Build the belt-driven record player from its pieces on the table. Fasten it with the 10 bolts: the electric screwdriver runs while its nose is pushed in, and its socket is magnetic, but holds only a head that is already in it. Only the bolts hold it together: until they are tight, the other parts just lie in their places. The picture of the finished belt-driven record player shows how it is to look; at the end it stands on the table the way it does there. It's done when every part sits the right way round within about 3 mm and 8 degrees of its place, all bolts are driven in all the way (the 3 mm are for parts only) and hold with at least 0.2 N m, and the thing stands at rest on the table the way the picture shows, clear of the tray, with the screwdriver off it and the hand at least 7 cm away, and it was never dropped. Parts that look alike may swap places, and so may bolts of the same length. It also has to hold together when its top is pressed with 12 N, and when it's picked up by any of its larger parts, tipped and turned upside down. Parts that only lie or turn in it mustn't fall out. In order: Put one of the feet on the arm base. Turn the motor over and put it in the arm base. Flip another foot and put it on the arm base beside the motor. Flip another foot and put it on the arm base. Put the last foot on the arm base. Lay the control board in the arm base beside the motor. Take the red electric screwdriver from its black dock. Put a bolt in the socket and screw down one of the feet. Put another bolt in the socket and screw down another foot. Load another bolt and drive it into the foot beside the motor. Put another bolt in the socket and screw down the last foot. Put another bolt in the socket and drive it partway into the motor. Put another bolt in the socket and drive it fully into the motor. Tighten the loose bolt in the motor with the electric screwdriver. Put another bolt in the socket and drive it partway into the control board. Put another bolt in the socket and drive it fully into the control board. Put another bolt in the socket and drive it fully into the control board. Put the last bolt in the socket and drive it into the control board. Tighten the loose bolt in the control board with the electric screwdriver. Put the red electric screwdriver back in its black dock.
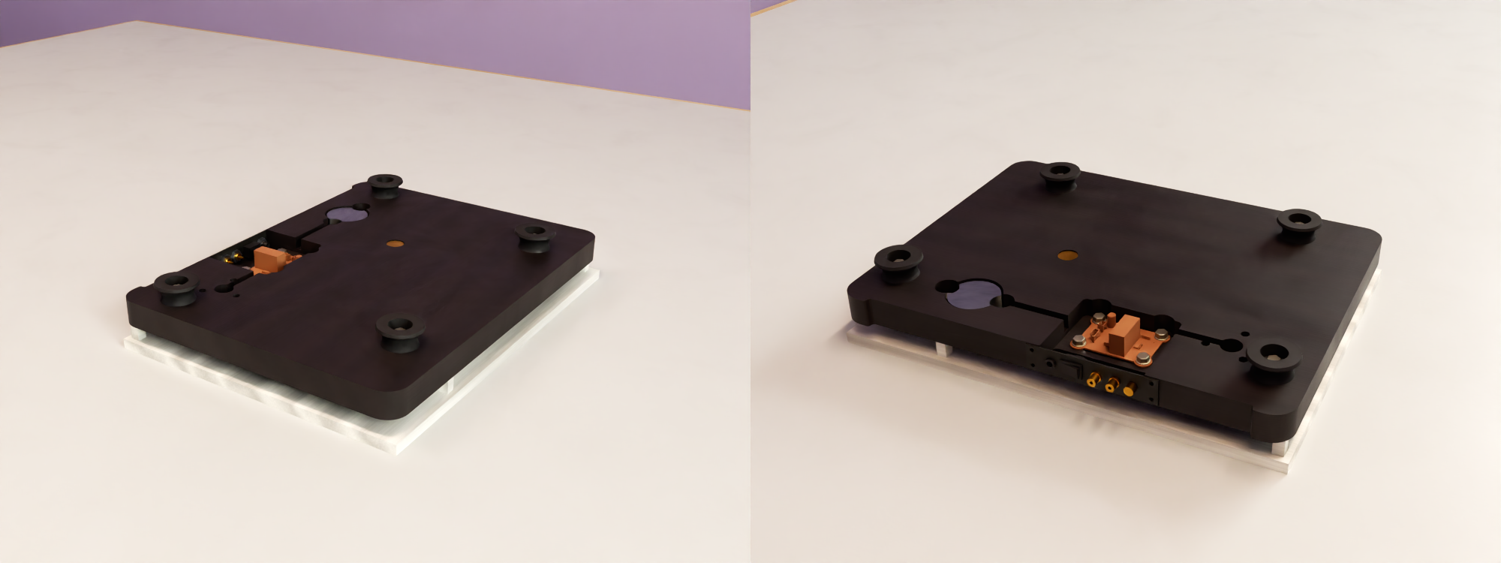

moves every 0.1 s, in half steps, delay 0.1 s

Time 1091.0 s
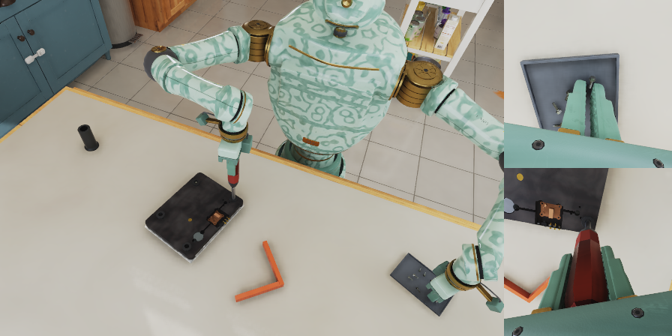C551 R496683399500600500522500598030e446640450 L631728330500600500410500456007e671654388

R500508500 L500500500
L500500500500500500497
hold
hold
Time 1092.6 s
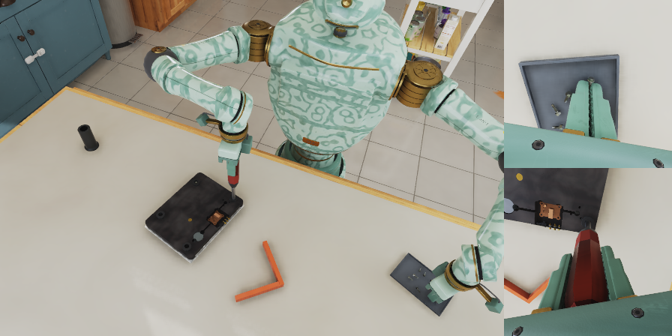C551 R496684399500600500522500598030e446640450 L631728330500600500410500456002e670654387

hold
hold
R501508502
hold
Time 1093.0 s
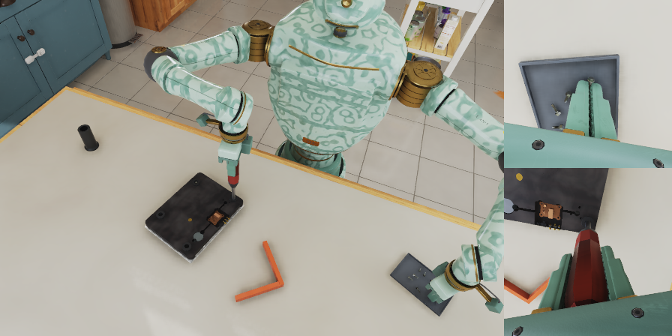C551 R496684399500600500522500598030e446640450 L631728330500600500410500456002e670654387

R498508501
hold
hold
hold
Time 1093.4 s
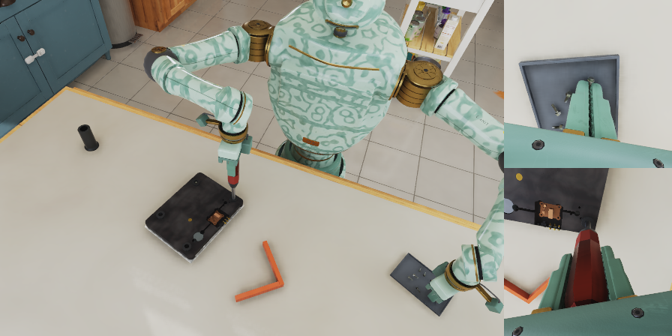C551 R496684399500600500522500598030e446641450 L631728330500600500410500456002e670654387

R500508500
hold
hold
hold
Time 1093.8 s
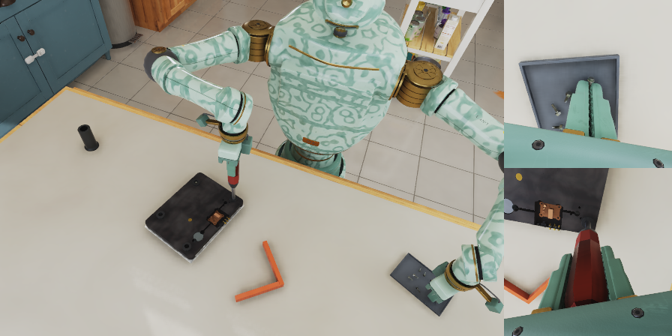C551 R496684399500600500522500598030e446641450 L631728330500600500410500456002e670654387

R501508502
hold
hold
R498508501
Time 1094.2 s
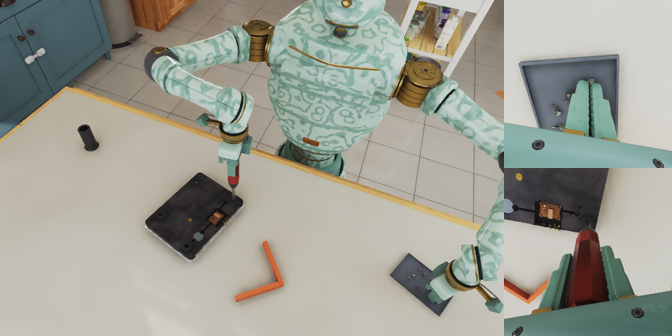C551 R496685399500600500522500598030e446641450 L631728330500600500410500456002e670654387

hold
hold
R500508500 L500494500
L498480501
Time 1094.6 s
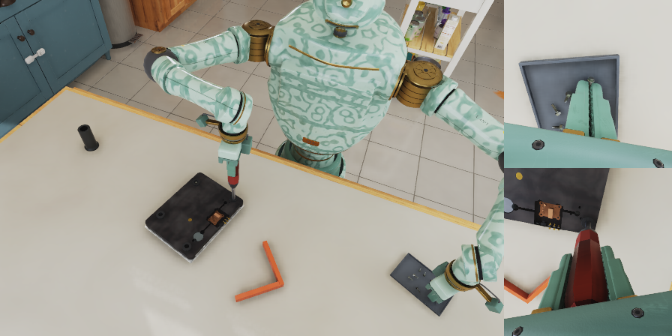C551 R496685399500600500521500598030e446641450 L631728330500600500410500456002e671654387

L492462501500502500500
L474442506502510504500
L450436514503522507500
L421456519503534512500
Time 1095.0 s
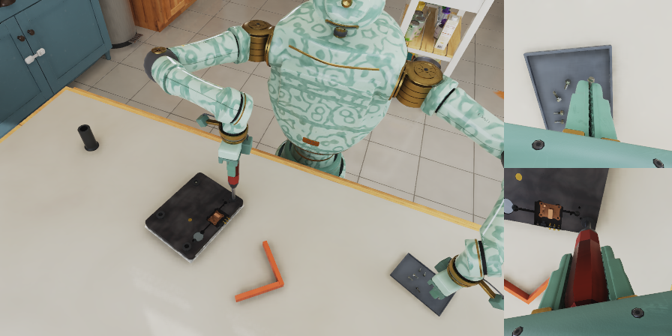C551 R496685399500600500522500598030e446641450 L627719331498600500408498461002e671651387

L401478523502544516500
R500510500 L396490526503550518500
L392494527502552521500
L391496530500552522500
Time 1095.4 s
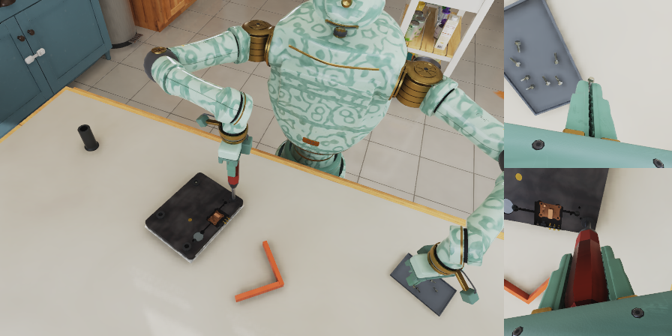C551 R496685399500600500522500598030e446641450 L603714337486599506401486499002e664651382

R498508501 L391496530498552522500
L391496530495552524500
L391496530493552525500e454508478
L394498531493550525500
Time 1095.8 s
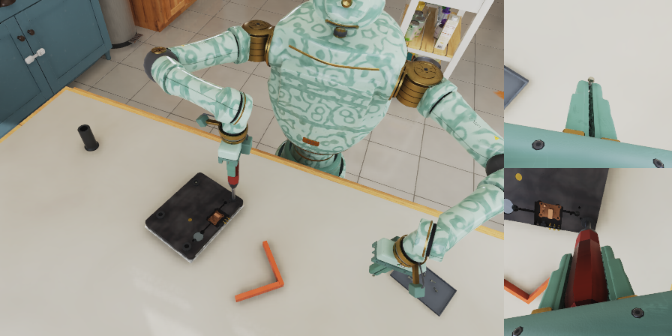C551 R496685399500600500522500598030e446641450 L582713343474596510410472533002e654654377

L396498530491548525500
L396500530489548526500
L395498528487548527500
L395496528485548528500
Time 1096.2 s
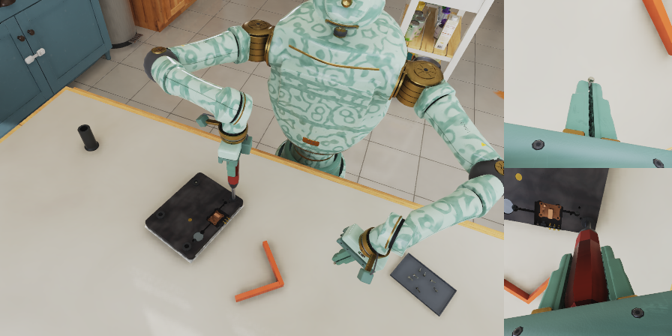C551 R496685399500600500522500598030e446641450 L556713351460590516438461568002e643658374

L394494527484546528500
L393496529482544529500
L393498529480544530500
L392498527480544530500
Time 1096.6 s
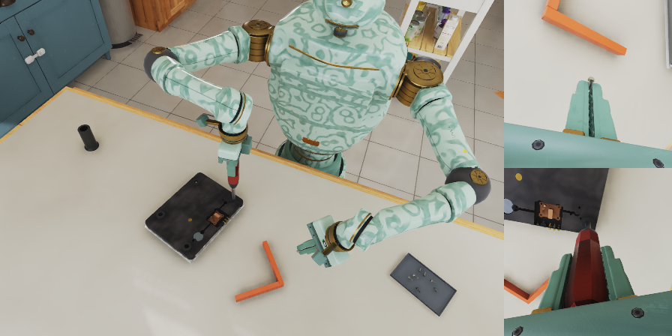C551 R496685399500600500522500598030e446641450 L536712356450584520470461587002e629662372

L392500527478542531500
L390498526477540533500
L390498528474538532500
L393498529473538533500
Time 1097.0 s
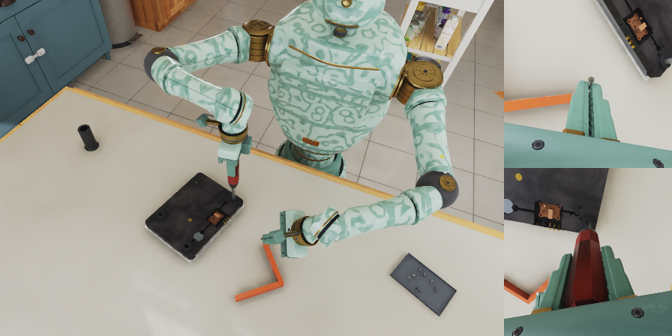C551 R496685399500600500522500598030e446641450 L513711362439575525507473596002e612668374

L395502528474536532500
L397508528477530529500
L402516525479522522500
L421530519486512514500
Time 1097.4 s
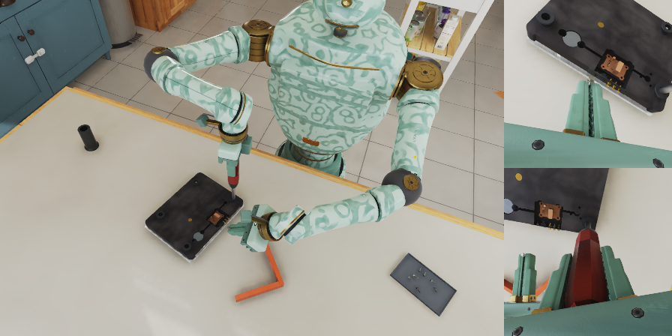C551 R496685399500600500522500598030e446641450 L488713370430565530537497593002e593672380

L444538512
L470536506
L489524500498498501500
L499514498
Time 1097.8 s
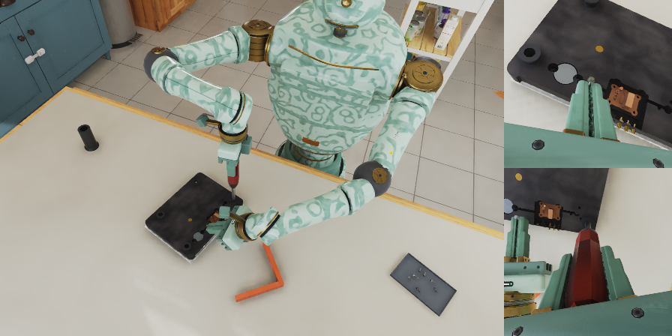C551 R496685399500600500522500598030e446641450 L480720372429564530539500592002e583674386

L499508498
hold
hold
R500510500
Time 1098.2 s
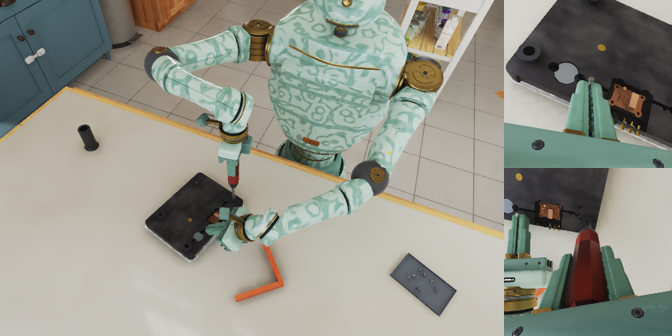C551 R496685399500600500522500598030e446641450 L480720372429563530539501592002e583674386

hold
hold
hold
hold
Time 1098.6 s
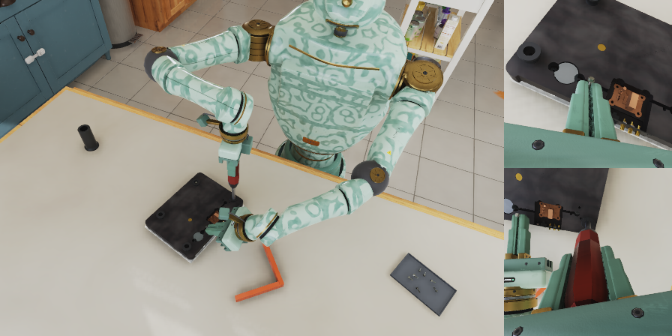C551 R496685399500600500522500598030e446641450 L480720372429563530539501592002e583674386

hold
hold
hold
hold
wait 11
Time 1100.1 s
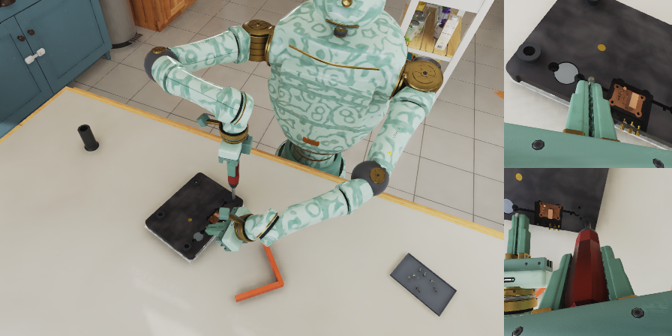C551 R496685399500600500522500598030e446641450 L480720372429563530539501592002e583674386

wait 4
R500508500
R500504500
R498500501
R498494501
R498486501
R500474500 L500508500
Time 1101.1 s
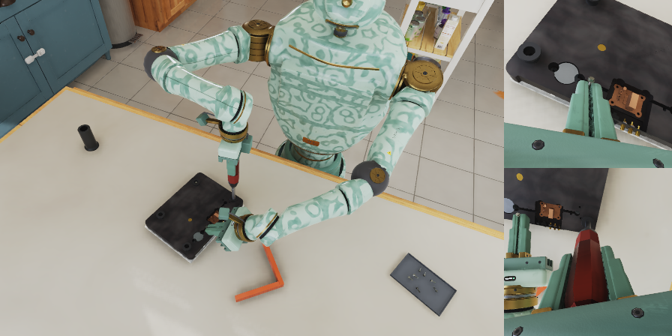C551 R496684399500600500522500598030e446640451 L480719372429563530539501592002e583674386

R504450498 L501494502500500500500
R511434495 L503474503502502504500
R522424491 L516446508507504512500
R536418487 L535430518514508522500
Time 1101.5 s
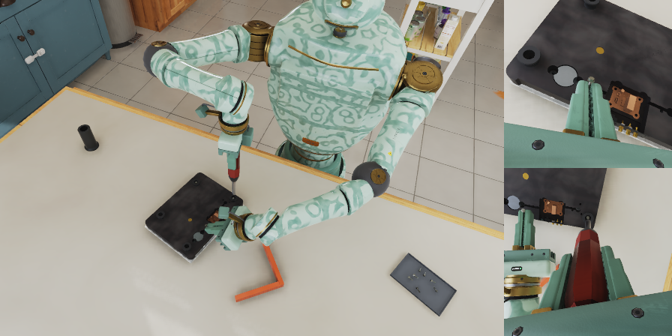C551 R497673398500600500522500598030e449632448 L480716372427561531540501592002e587674384

R551424481 L560436529517512532500
R564434476 L583456537518514534500
R573452472 L597472540519516535500
R575472471 L604482541520516537500
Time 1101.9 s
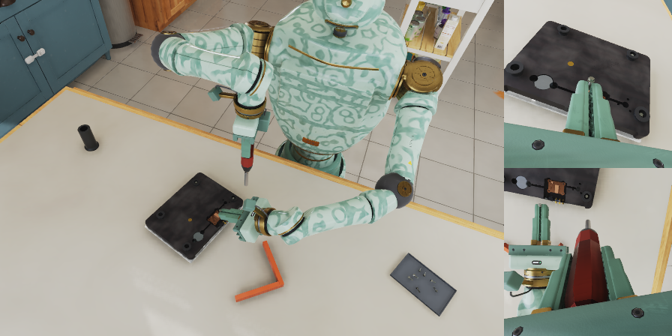C551 R511657392500600501522499598030e460622440 L496703379419536546549500587002e609684381

R560490477 L604490541521514535500
R540498486 L601494540519512529500
R521500493 L578496533513510521500
R510500498 L550496522507506512500
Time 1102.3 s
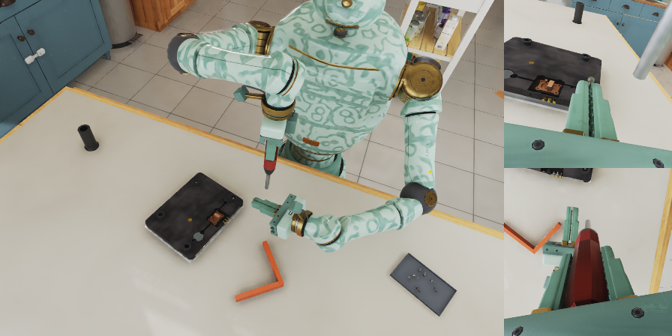C551 R521656389500600500522500598030e468621434 L517702387417513555555500583002e628695387

L527498513
L512500508
L504498505501502502500
hold
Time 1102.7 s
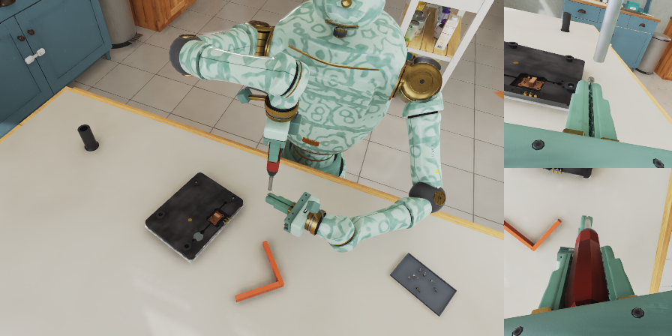C551 R521656388500600500522500598030e468621434 L520702389418511556556501583002e631696389

hold
hold
R501496502
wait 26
R501500502
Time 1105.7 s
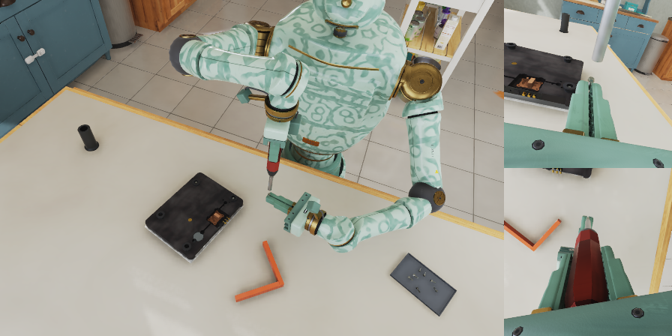C551 R521656388500600500522500598030e468621434 L520701389418510556557501582002e631696389

R501506502
R501514502
R499520503
R499518503
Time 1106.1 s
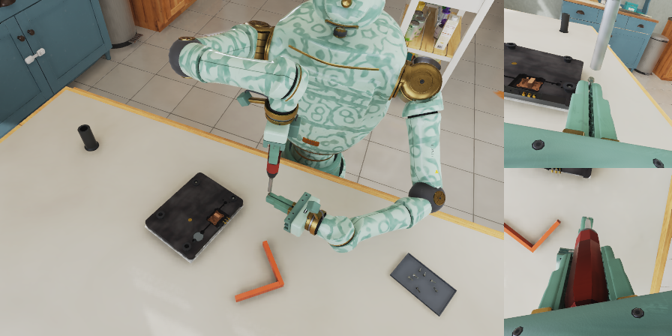C551 R521660389500600500522500598030e467623434 L520701389418510556557501582002e631696389

R501512502
R501508502
R499508503
R499508503
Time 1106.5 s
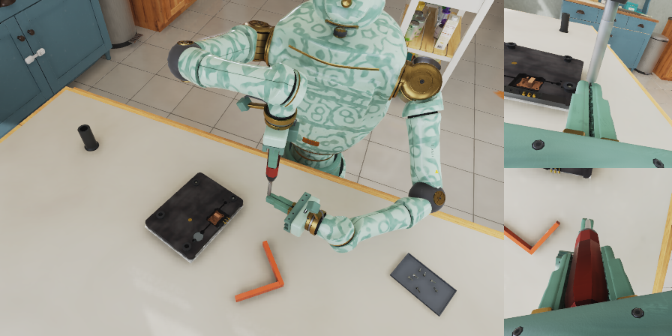C551 R521662389501600500522500598030e467625434 L520702389418510556557500582002e631696389

R501508502
R501508502
R503506501
L503494501501500502496
